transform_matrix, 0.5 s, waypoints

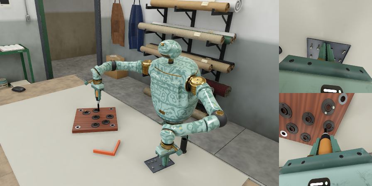R 513 -352 146, 1 0 -100, 0 -100 0, 31. L 522 370 22, 0 0 -100, 97 -23 0, 3. Base. Camera 1249 939 863, -61 -68 -42, -75 66 4
right matrix: 1.000 0.003 0.009 0.513 0.003 -1.000 0.002 -0.352 0.009 -0.002 -1.000 0.146; gripper: 0.031
left matrix: 0.228 0.974 -0.002 0.522 0.974 -0.228 -0.001 0.370 -0.002 -0.001 -1.000 0.022; gripper: 0.003
base: 0.000 0.000 0.000

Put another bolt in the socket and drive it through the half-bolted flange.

right matrix: 1.000 0.003 0.012 0.514 0.003 -1.000 0.003 -0.352 0.012 -0.003 -1.000 0.141; gripper: 0.000
left matrix: 0.227 0.974 -0.004 0.521 0.974 -0.227 -0.001 0.369 -0.002 -0.004 -1.000 0.038; gripper: 0.000
